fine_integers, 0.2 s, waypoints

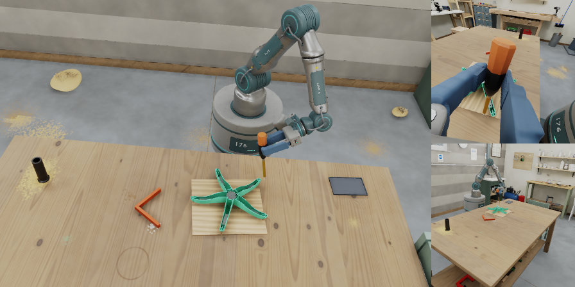R 411 39 221, 29 -88 -38, -95 -23 -19, 31. Base. Camera 1503 -129 1283, -71 -1 -70, -6 100 6
41129,3856,22076,16598,-14848,13004,3101,0,0,0

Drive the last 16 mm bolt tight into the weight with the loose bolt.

42706,2752,21919,16655,-13020,13121,2185,1,50,1
